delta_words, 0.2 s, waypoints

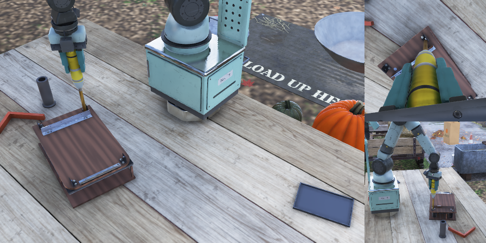R -325 626 969, 0 100 1, 99 0 11, 33. Camera 871, -1 66 75, 100 1 0

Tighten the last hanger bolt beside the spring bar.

R left 2 up 6 away 2 cw 3 close 32
